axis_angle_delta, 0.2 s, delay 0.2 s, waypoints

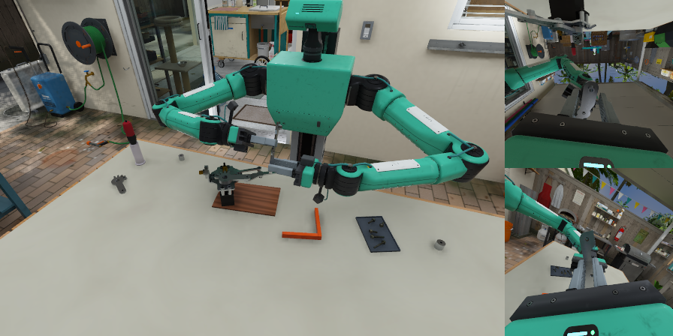R 530 -8 1085, 0 100 0, 80 0 59, 14. L 557 9 1026, 0 -100 0, 98 0 21, 39. Base. Camera 1177 195 1510, -73 -31 -61, -37 93 -3

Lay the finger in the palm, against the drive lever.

right position: -0.1 0.0 0.0; rotation: -0.42 -0.91 -0.04 0.6; gripper: 0.7
left position: 0.0 1.0 0.0; rotation: 0.04 -0.97 -0.22 0.3
base: 0.0 0.0 0.0
